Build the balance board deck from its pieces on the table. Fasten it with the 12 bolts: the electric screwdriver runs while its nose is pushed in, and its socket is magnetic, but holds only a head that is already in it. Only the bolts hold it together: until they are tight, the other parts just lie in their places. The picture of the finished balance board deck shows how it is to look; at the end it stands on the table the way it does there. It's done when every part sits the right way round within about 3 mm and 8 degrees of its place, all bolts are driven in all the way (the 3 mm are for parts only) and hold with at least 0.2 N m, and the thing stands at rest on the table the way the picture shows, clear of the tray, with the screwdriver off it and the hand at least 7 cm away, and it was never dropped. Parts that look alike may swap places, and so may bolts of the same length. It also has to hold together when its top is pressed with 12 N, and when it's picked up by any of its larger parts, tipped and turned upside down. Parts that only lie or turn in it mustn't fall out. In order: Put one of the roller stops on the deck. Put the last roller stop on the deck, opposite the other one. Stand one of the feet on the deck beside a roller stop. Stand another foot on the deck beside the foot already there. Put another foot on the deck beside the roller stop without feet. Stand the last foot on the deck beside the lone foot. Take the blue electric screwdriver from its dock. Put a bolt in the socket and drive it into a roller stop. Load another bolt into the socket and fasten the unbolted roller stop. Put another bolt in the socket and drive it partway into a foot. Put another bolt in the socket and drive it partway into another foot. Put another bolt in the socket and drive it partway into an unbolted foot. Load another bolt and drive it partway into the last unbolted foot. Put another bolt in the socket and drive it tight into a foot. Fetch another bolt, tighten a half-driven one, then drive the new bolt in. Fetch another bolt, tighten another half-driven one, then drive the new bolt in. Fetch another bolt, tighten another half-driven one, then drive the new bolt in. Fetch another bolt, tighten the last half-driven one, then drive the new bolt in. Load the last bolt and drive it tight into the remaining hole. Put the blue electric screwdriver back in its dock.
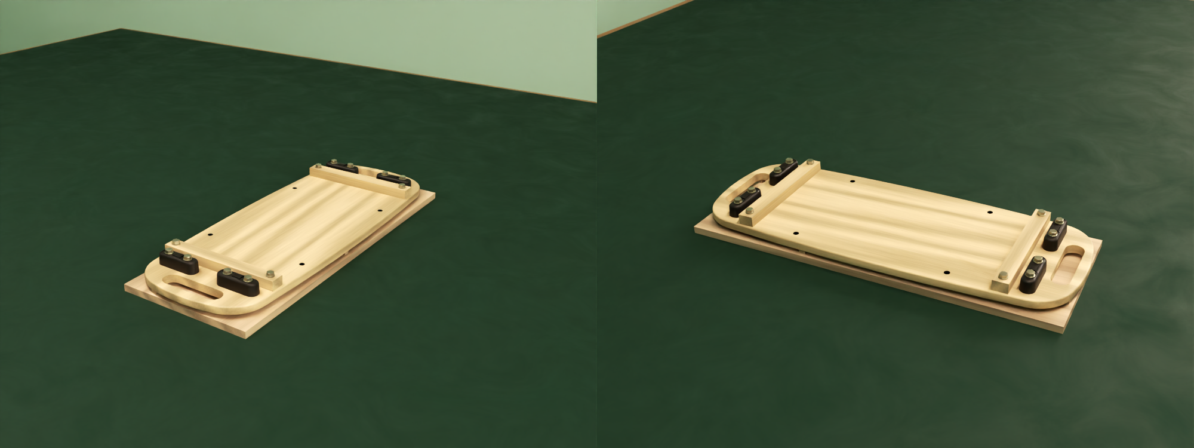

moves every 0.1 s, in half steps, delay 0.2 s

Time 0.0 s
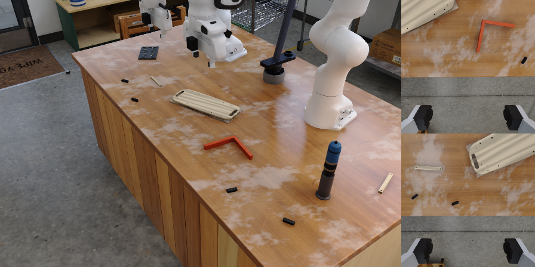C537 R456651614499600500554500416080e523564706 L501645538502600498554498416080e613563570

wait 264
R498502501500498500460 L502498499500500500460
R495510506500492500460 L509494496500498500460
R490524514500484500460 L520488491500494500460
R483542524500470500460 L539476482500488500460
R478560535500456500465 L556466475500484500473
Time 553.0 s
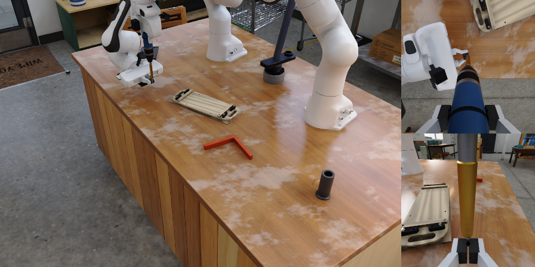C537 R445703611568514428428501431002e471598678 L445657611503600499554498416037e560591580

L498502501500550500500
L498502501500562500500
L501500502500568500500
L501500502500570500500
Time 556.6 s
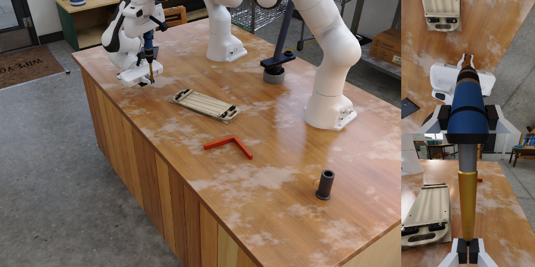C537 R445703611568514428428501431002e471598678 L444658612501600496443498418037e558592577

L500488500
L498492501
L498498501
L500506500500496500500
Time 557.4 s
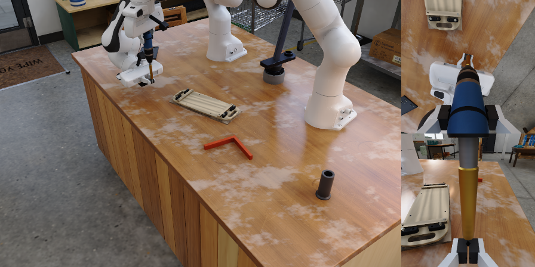C537 R445704611568515428427501431002e471598678 L444658612502600497448498414037e558592577

L499498498500434500500
L500498500500434500500
L500498500500434500500
L500498497500434500500
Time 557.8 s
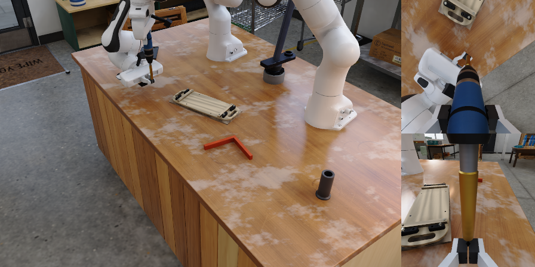C537 R445703611568514428428501431002e471598678 L444658611503600497493498400037e559592578

L500498497500436500500
L500496497500446500500
L500496500500460500500
L500496500500478500500
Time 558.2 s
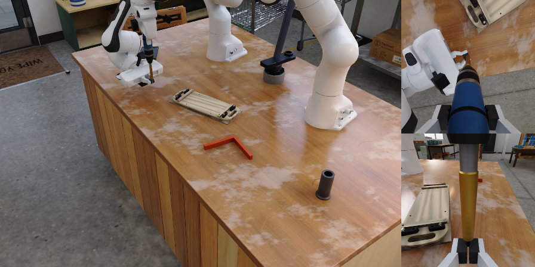C537 R445703611568514428428501431001e471598678 L444658611503600499541498409037e559591580

L500498500500492500500
hold
hold
hold
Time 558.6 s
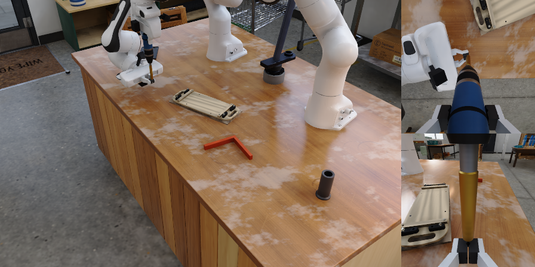C537 R445703611568514428428501431001e471598678 L445658611503600499554498416037e560591580

L500498500500498500500
hold
hold
hold
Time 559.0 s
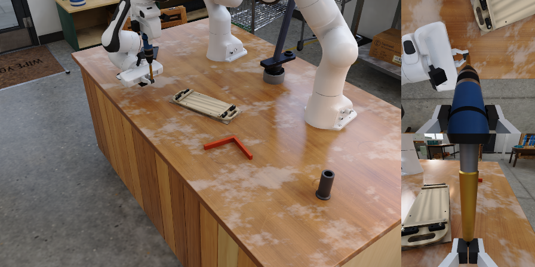C537 R445703611568514428428501431001e471598678 L445658611503600499555498416037e560591580

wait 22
R500500500500500500514
R500500500500500500512
hold
hold
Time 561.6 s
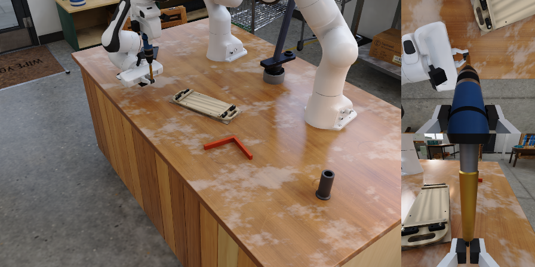C537 R445703611568514428428501431011e471598678 L445658611503600499554498416037e560591580

hold
hold
R498502501 L500496500
R493502507 L500492500
R488502518 L503486500
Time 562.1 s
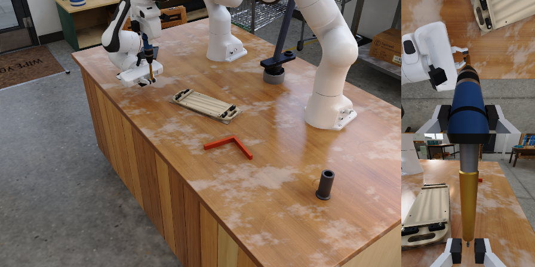C537 R445703611568514428428501431014e471598678 L445658611503600499554498416037e560591580

R486500532501500502500 L513482501
R489502547504498502496 L527482500500502500500
R496504567506496505500 L551488496500506500500
R505506583509494509500 L570494492500508500500
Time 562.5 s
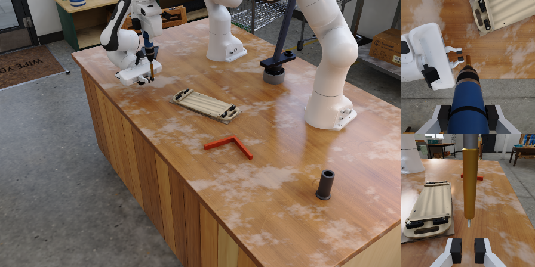C537 R443704616568515429428501431014e470598679 L446656611503600499554498416037e561590580

R513506594511490512500 L588502489500510500500
R517508600512488514500 L598508487500514500500
R518510605516486516500 L604512480499518498500
R516510606517484517500e523470515 L602512474499520498500
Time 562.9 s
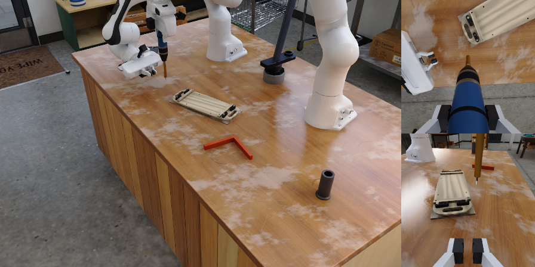C537 R444705634570525434431501427009e471593684 L463656609502600499548498412037e573578578

R514510606518482522500 L601510470499524498500
R508512607520482525500 L598508462499530498500
R499512609522480528500 L596508456499536498500
R494514609523476533500 L593510448499540498500
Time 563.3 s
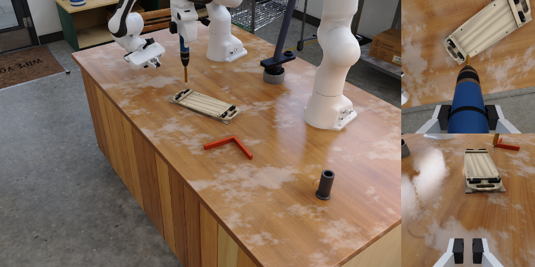C537 R447707657572542445439501421009e475587688 L485659603502600499532498405037e592568576

R489514609524474537500 L586510441499544498500
R485512606525472541500 L581512438499548498500
R476510605524470547500 L576512434499552498500
R470510602523468553500 L571512435500552500500e569498483
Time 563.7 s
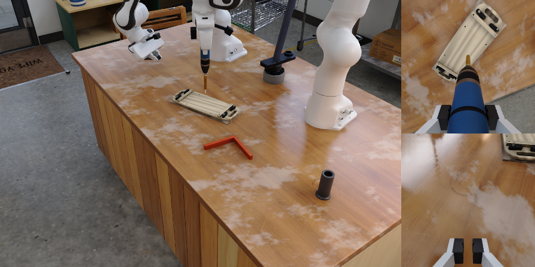C537 R446710680566567465453501412009e481580693 L504662592501600498500498400037e611563575

R465512603521466557500 L564514442500546500500
R460512599519466558500 L555518453499538498500
R455512596516466560500 L537524469499526498500
R455512586510468559500 L521526481499514498500
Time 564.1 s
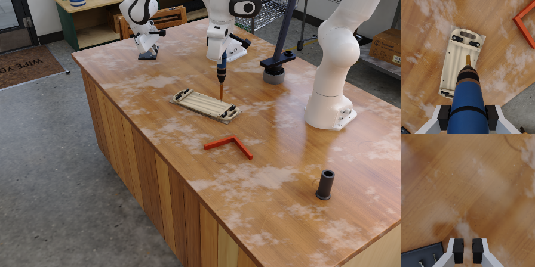C537 R439712703541591489474500403009e489572701 L519665580500600498464498407037e626562572

R464518570506474550500 L510522490499506498500
R474522553504482537500 L504516495
R484528533503488522500 L502512499
R493528517504494512500 L498506501
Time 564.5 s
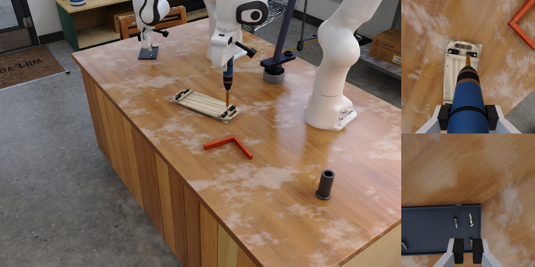C537 R431716719505600499496499400009e490571706 L524671576501600498455498411037e629563571

R498524504
R500516500 L500498500
R499508498
hold
